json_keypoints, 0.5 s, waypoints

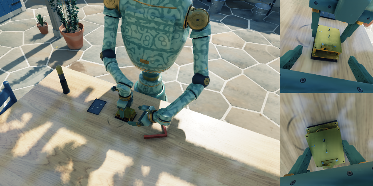R 400 -5 50, 1 -1 -100, -100 0 -1, 73. L 408 65 53, -12 -83 -55, -99 10 6, 110. Base. Camera 1054 351 983, -64 -26 -72, -41 91 3
{"right": {"points": [399.8, -3.6, 170.1, 446.8, -5.2, 50.3, 354.1, -5.6, 49.8]}, "left": {"points": [421.6, 164.7, 118.9, 343.1, 71.6, 57.2, 472.3, 59.1, 48.8]}, "base": [0.0, 0.0, 0.000]}

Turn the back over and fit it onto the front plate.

{"right": {"points": [400.2, -3.5, 169.7, 442.1, -5.1, 49.9, 359.4, -5.4, 49.5]}, "left": {"points": [421.7, 164.7, 118.8, 343.2, 71.6, 57.2, 472.3, 59.1, 48.8]}, "base": [0.0, -0.1, 0.000]}
